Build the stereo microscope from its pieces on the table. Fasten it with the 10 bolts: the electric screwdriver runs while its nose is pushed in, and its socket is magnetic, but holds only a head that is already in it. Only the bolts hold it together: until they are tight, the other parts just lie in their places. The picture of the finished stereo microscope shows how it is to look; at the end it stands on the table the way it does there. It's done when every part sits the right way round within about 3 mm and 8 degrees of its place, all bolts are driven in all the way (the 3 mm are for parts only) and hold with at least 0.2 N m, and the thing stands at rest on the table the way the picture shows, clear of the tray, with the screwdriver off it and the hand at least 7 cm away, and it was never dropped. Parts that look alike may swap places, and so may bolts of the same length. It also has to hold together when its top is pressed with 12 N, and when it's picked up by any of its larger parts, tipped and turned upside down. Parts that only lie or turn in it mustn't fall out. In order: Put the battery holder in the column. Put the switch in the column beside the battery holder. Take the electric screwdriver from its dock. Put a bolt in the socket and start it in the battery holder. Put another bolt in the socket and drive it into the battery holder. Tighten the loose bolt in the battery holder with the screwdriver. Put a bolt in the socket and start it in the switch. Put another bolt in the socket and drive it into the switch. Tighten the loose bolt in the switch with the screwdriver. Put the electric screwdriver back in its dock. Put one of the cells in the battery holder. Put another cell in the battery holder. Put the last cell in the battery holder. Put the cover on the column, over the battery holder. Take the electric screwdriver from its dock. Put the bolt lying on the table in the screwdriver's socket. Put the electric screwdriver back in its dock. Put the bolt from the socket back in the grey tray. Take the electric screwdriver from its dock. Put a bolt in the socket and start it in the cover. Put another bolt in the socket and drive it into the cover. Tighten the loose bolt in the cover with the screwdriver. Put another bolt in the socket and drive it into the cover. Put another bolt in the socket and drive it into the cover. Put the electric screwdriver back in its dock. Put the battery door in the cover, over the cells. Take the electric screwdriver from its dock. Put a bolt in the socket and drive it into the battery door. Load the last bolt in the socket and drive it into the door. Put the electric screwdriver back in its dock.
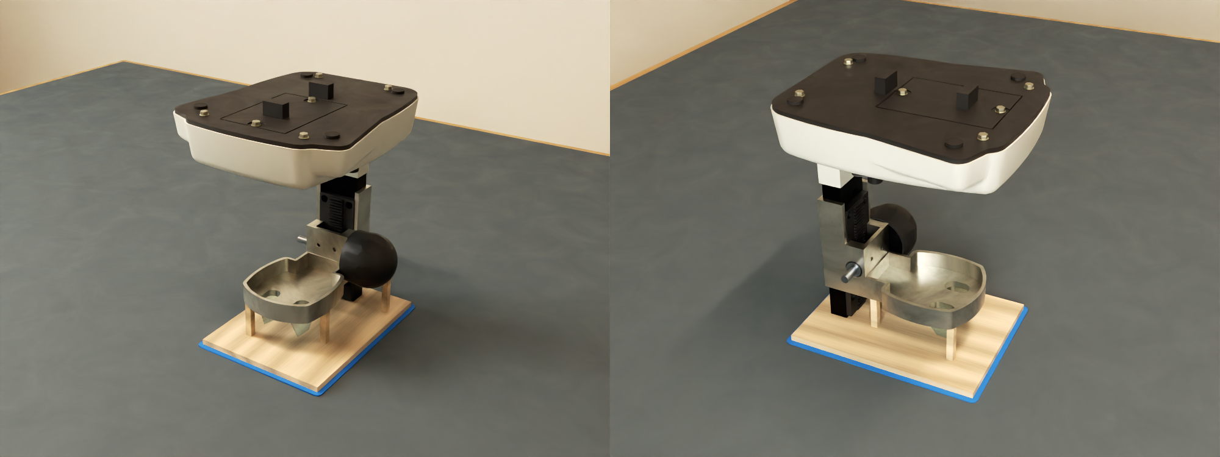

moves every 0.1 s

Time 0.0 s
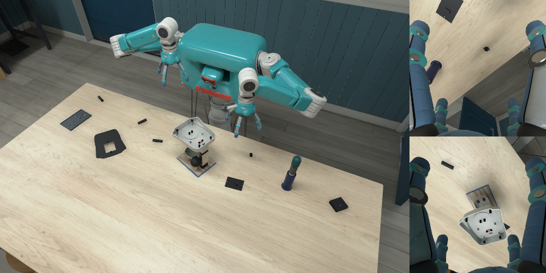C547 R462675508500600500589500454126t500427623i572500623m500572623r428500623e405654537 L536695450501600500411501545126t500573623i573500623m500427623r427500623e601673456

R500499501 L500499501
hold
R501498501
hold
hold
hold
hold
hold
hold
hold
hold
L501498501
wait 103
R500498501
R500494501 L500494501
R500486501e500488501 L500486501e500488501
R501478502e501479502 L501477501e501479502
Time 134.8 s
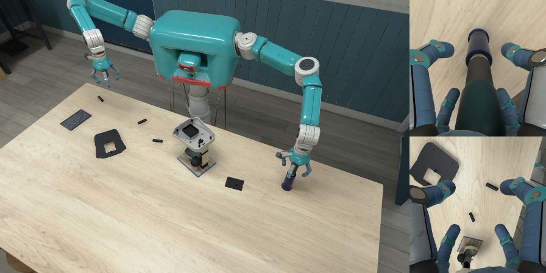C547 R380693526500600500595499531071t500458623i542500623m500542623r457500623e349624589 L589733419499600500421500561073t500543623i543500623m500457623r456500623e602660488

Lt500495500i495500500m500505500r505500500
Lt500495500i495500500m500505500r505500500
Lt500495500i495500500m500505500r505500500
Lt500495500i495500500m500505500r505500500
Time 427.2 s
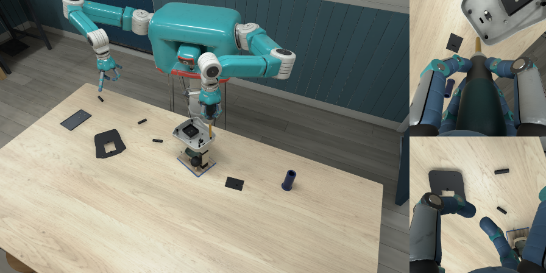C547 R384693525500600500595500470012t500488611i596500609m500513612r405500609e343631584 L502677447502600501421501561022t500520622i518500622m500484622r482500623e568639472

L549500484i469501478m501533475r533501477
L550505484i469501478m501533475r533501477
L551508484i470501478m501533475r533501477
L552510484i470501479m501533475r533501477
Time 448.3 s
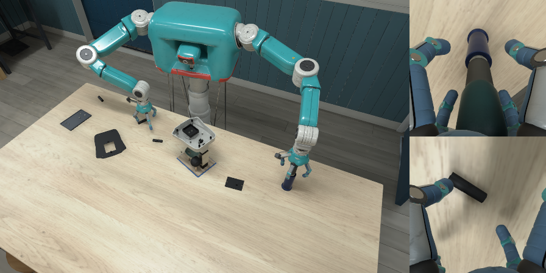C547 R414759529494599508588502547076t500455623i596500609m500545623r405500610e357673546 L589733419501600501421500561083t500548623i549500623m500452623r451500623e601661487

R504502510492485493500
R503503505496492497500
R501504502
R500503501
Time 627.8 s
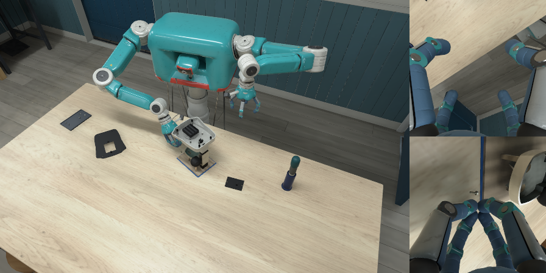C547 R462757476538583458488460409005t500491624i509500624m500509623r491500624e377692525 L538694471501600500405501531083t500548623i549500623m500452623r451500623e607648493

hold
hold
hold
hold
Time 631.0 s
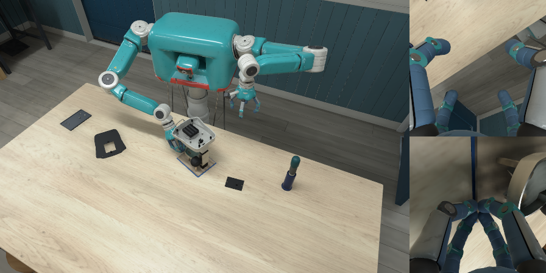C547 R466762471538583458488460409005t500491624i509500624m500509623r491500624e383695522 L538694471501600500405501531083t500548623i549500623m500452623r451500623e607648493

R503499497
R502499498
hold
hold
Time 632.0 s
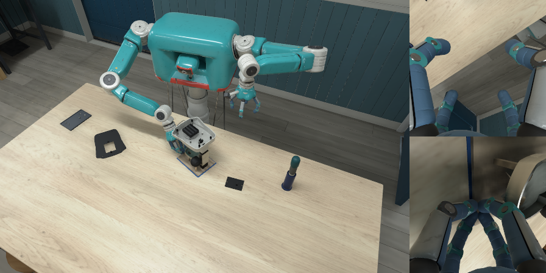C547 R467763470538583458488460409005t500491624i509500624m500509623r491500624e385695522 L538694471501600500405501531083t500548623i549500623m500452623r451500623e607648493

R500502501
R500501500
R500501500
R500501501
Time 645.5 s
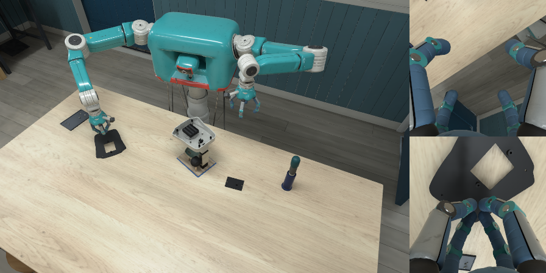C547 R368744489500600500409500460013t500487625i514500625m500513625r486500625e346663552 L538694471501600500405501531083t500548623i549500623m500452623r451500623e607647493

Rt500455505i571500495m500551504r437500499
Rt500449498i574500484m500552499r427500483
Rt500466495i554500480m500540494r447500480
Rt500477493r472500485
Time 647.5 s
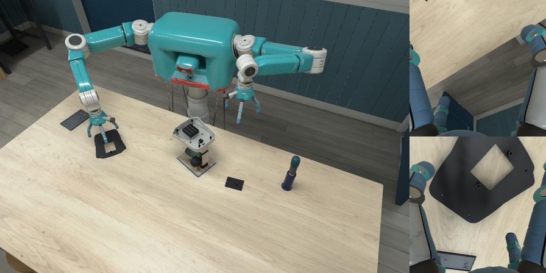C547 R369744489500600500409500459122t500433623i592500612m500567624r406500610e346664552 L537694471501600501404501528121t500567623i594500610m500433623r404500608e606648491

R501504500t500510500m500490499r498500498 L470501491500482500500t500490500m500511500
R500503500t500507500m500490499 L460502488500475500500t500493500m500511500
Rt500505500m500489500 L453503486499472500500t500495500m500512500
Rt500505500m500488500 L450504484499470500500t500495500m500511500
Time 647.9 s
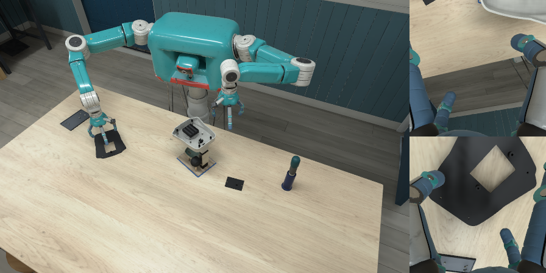C547 R369746489500600500409500459094t500445623i592500612m500552623r406500610e346665552 L518696464501600501401501489093t500555623i594500610m500449623r404500608e591652478

Rt500505500m500488499 L450504484499469500500t500494500m500512500
Rt500507500m500488496 L451504485499469500500t500493500m500512500
Rt500508500m500488492 L452503486499470500500t500492500m500510500
Rt500508500m500486489 L454503487500472501500t500492500m500505500
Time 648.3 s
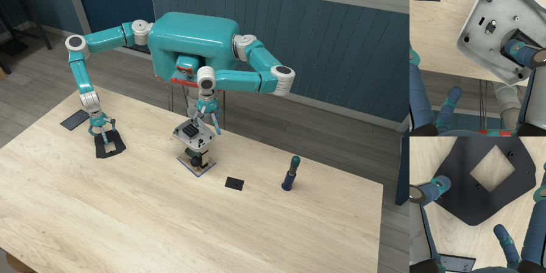C547 R369746489500600500409500459071t500453623i592500612m500537618r406500610e346665552 L497698457501600501416502446072t500547623i594500610m500461623r404500608e570655468

Rt500508498m500488492 L466502490499479501500t500492500m500503500
R501498501t500508495m500489495 L479500494499486500500t500491500
Rt500510492m500490498 L490499497499493500500t500497499i502500498m500508498
Rt500511490m500494499 Lt500491498i499500500m500517496r503500502
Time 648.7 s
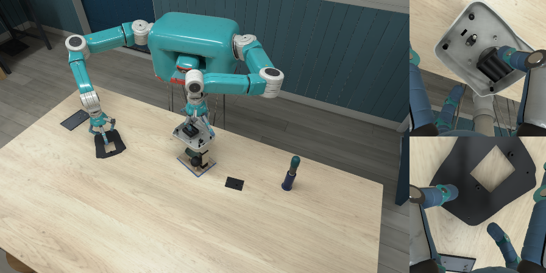C547 R369746489500600500409500459047t500464617i592500612m500524611r406500610e346664552 L488699454501600500427501432060t500539623i594500611m500466623r404500608e559655465

Rt500511492m500494499 L500498501500500501500t500485496i496500503m500524492r506500505
Rt500509496m500496500 Lt500499501i502500498m500495501r499500499
Rt500507498 L501498501i503500498m500487503
Rt500505499
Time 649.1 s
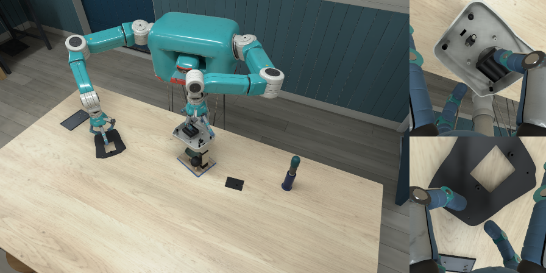C547 R369746489500600500409500459031t500475611i593500612m500520611r406500610e346665552 L489699454501600500427501432054t500535623i592500613m500468622r404500609e559656465

Rt500505500m500499500
Rt500502500 Li504500496
Rt500504498i503500498m500494497r499500499 Li503500497
Rt500507496i499500500m500489493r502500502
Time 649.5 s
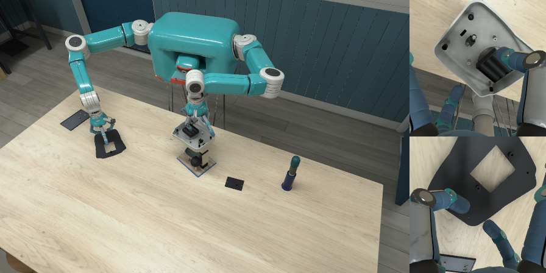C547 R369746489500600500409500459024t500480610i593500611m500517610r406500611e346665552 L489699454501600500427501432060t500537623i595500609m500464623r404500608e559656465

Rt500509495i497500503m500487492r505500504
Rt500500502i503500497m500504503r497500497
Rm500508505
hold
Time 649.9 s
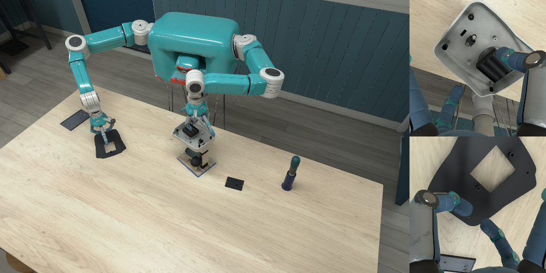C547 R369746489500600500409500459018t500483610i594500610m500514609r406500611e346665552 L489699454501600500427501432060t500537623i596500608m500463623r404500608e559656465

hold
hold
hold
hold
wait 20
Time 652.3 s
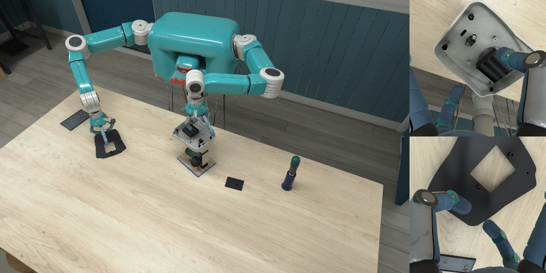C547 R369746489500600500409500459024t500481611i596500608m500518611r404500608e346665552 L489699454501600500427501432060t500537623i596500608m500463623r404500608e559656465

hold
hold
R500502500e501498497
R500509499 Le500497500
R500516499e503509495
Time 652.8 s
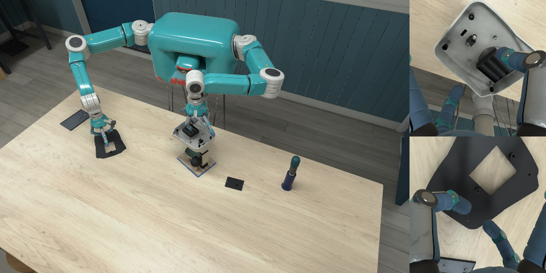C547 R369749488500600500409500460024t500481611i596500608m500518611r404500608e347664550 L489698454500600500427501432060t500537623i596500608m500463623r404500608e559656465

R501521499
R501526502501500500500
R501522500
R502518501
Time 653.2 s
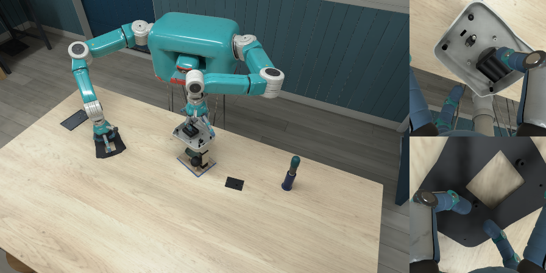C547 R369760488500600501409501459024t500481611i596500608m500518611r404500608e348671548 L489699454501600500427501432060t500537623i596500608m500463623r404500608e559655465

R501513502
R500508501
hold
hold
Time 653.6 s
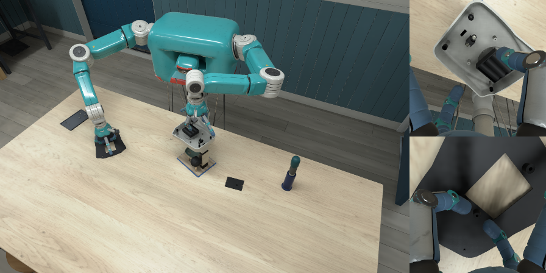C547 R369763488500600501409500459024t500481611i596500608m500518611r404500608e349673548 L489699454501600500427501432060t500537623i596500608m500463623r404500608e559655465

hold
hold
R500499501
R501501501
R501502501
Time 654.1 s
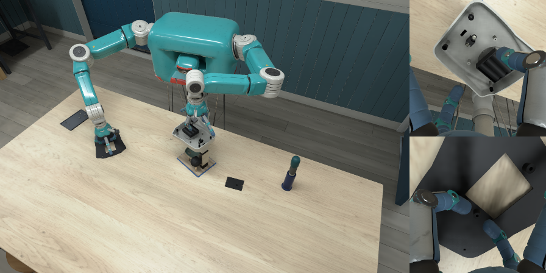C547 R369764488500600501409500459024t500481611i596500608m500518611r404500608e349674547 L489699454501600500427501432060t500537623i596500608m500463623r404500608e559655465

R501502501
R500502501
R500502501
R500498501
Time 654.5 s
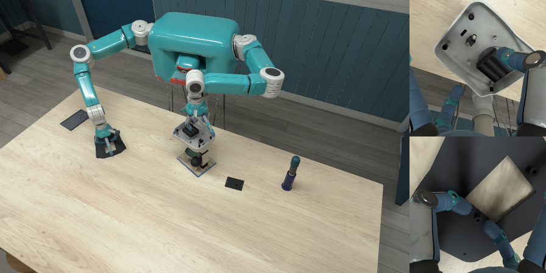C547 R370765489500600501409500459023t500481611i596500608m500518610r404500608e349675547 L489699454501600500427501432060t500537623i596500608m500463623r404500608e559655465

R500498501m500501501
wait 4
Rt500501501m500500501
Rt500505500m500496500
R500499500
Rt500505500m500495500
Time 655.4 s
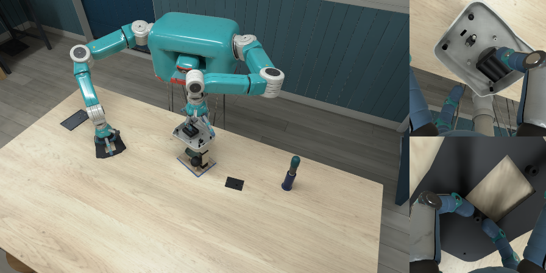C547 R369765488500600501409500459016t500486611i596500608m500515611r404500608e349674547 L489699454501600500427501432060t500537623i596500608m500463623r404500608e559655465

Rt500504500m500495500
Rt500504500
Rt500504500m500496500
Rt500504500m500496500
Rt500504501m500496501
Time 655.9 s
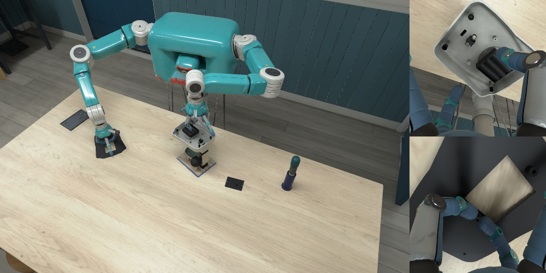C547 R369765488500600501409500459007t500491611i596500608m500511611r404500608e349675547 L489699454501600500427501432060t500537623i596500608m500463623r404500608e559655465

Rt500502499i499500501m500496498r501500501
Rt500505495i497500503m500491493r504500503
Rt500508491i495500504m500485487r505500504
Rt500509492i495500504r505500504
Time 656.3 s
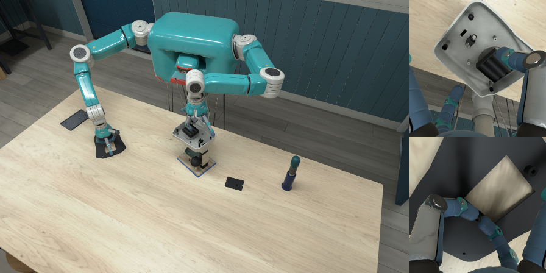C547 R369765488500600501409500459004t500492610i594500610m500509610r406500610e349675547 L489699454501600500427501432060t500537623i596500608m500463623r404500608e559655465

Rt500509493i495500504m500486490r505500504
Ri495500504r505500504
Ri494500504r506500504
Ri494500504r506500504
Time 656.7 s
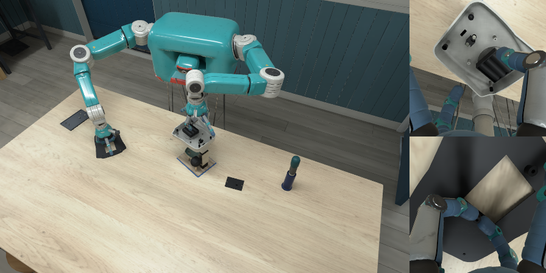C547 R369765488500600501409500459004t500492610i588500615m500509610r412500615e349675547 L489699454501600500427501432060t500537623i596500608m500463623r404500608e559655465

Ri494500504r506500504
Ri494500503r506500503
Ri494500503r506500503
Ri495500503r506500503
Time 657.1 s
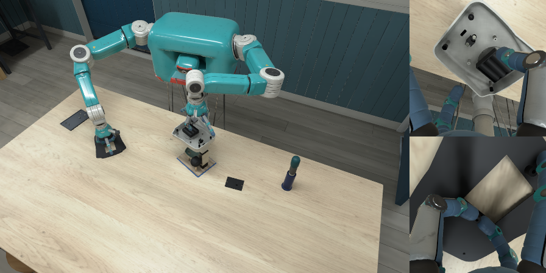C547 R369765488500600501409500459004t500492610i581500619m500509610r416500617e349675547 L489699454501600500427501432060t500537623i596500608m500463623r404500608e559655465

Ri494500503
hold
Ri496500502
Rt500510492i496500502
hold
hold
Rm500487490
hold
Rm500487491
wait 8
R500497501 L500497502501502502500t500493500m500506500
R500492501 L498494504502505507500t500487500m500512500
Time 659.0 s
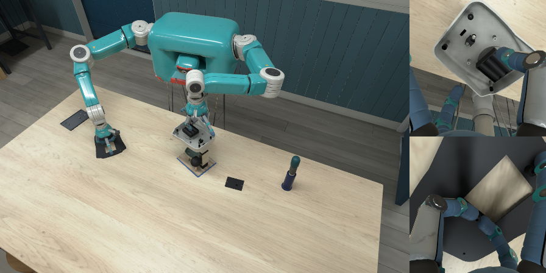C547 R369765488500600501409500459004t500492610i580500620m500509610r416500617e349674547 L488699454499600501426500433058t500536623i596500608m500464623r404500608e560656465

R500485500500501500500 L496489506504511514500t500487500
R501477500i496500502 L492483511507518524500t500498499m500502499
R504472500500505498500 L489479514508523532500t500492497i498500502m500511497r502500502
R510468499499514495500 L488477515506525537500t500486494i496500504m500519492r505500504
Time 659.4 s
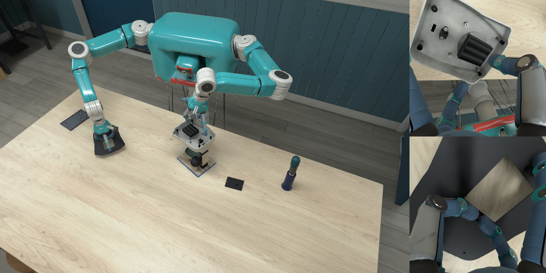C547 R370757488501600501407501463004t500492611i578500621m500509610r416500617e348670549 L484693458469594514415479452038t500525623i596500609m500474622r404500608e569661467

R519467500499525491500 L487477516503525539500t500480492i495500504m500526488
R527467500499534486500 L487478516500522541500t500486494i495500504r505500504
R531467499501540483500 L486477517498519542500t500510505i501500499m500489506r497500497
R532467500504542481500 L485477517495517543500i505500496r495500496
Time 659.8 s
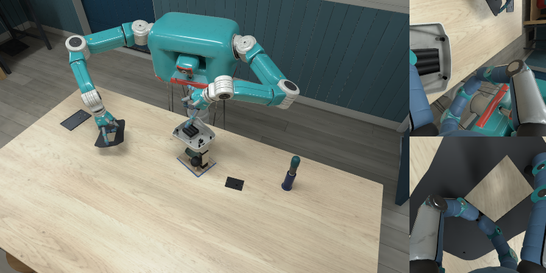C547 R381743488519598495402519509004t500492611i578500621m500509610r416500617e345665553 L477683466428562532431431479001t500509617i591500613m500495614r408500612e579677472

R532466499506542480500e496489510 L484477517493514544500
R532466498508541479500 L484478516493510543500e488560517
R533465497511540479500e498491506 L486480515493506539500
R532467500514538478500 L489487511495503528500e481545515
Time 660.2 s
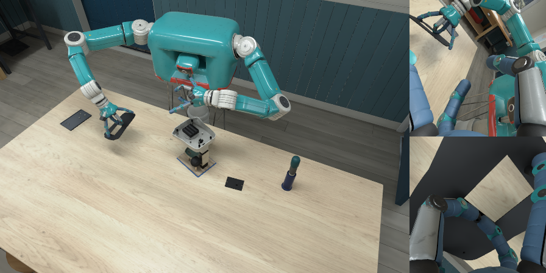C547 R396729487543590488436540565004t500492610i578500621m500509610r416500617e344662557 L470673472410514541483401496031t500523623i596500608m500478623r403500608e575700479

R532465500516537477500e498491506 L494490507496501518500
R533469502519536475500 Le493516504
R532465499520534475500e499491503 L500496502
R531469500522531475500 Le500502498
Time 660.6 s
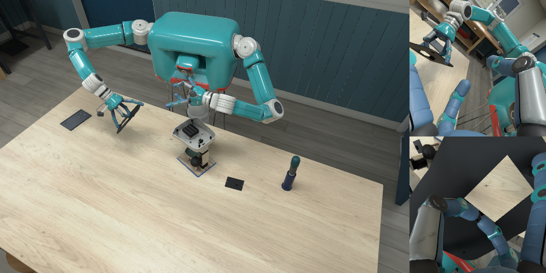C547 R408717486562577482487533593004t500492610i578500621m500509610r416500617e343659559 L469671474409501542499400500032t500523623i596500608m500478623r403500608e572707482

R531466498524530474500e500493500
R531469500527528473500 Le500503498
R531464498527526473500e502495497 L500497501
R532469500530523473500
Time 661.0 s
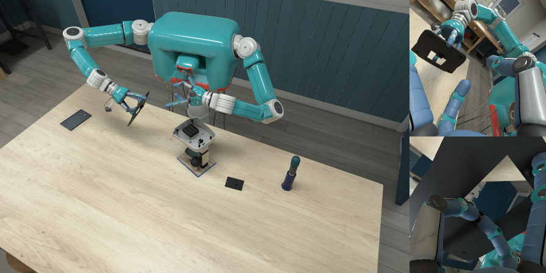C547 R424701486580554475538485591004t500492610i578500621m500509611r416500617e343657559 L468671474409501542499400499032t500523623i596500608m500478623r403500608e571708481

R533466499530520472500
R535468501532518471500
R534467500532515471500
R534467499533513471500
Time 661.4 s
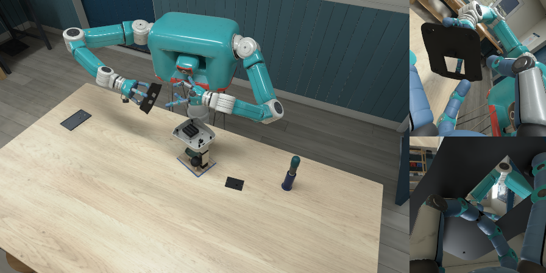C547 R437688485590533472543436563004t500492610i578500621m500509611r416500617e345658555 L468670474409501542499400500032t500523623i596500608m500478623r403500608e571708481

R534469499534510471500
R532469499533507472500
R529472499529505474500
R521479499521503481500
